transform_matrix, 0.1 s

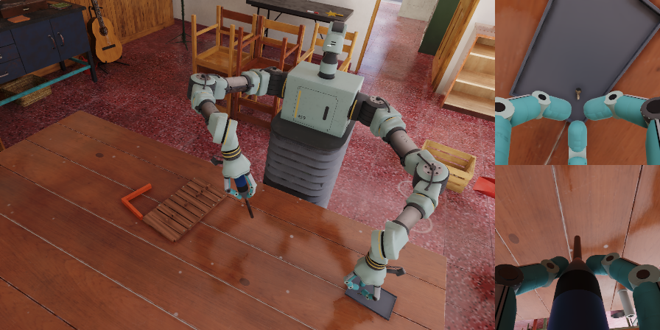R 560 -71 215, -3 34 -94, -81 55 22, 21, tips 0 -18 146, 17 9 146, -17 8 146. L 585 383 32, 0 0 -100, 60 80 0, 15, tips 0 15 133, 13 -8 133, -13 -7 132. Base. Camera 1289 244 997, -71 -30 -64, -45 89 8
right matrix: -0.591 -0.806 -0.033 0.560 -0.766 0.548 0.337 -0.071 -0.253 0.224 -0.941 0.215; gripper: 0.021; thumb: 0.000 -0.018 0.146; index: 0.017 0.009 0.146; middle: -0.017 0.008 0.146
left matrix: -0.796 0.605 0.002 0.585 0.605 0.796 0.001 0.383 -0.001 0.002 -1.000 0.032; gripper: 0.015; thumb: 0.000 0.015 0.133; index: 0.013 -0.008 0.133; middle: -0.013 -0.007 0.132
base: 0.000 0.000 0.000

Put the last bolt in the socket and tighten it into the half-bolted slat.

right matrix: -0.741 -0.669 -0.060 0.539 -0.650 0.692 0.315 -0.021 -0.169 0.273 -0.947 0.221; gripper: 0.006; thumb: -0.002 0.000 0.137; index: -0.012 -0.005 0.126; middle: 0.011 -0.005 0.127
left matrix: -0.799 0.602 0.005 0.584 0.602 0.799 -0.001 0.383 -0.005 0.003 -1.000 0.031; thumb: 0.000 0.016 0.133; middle: -0.013 -0.007 0.133
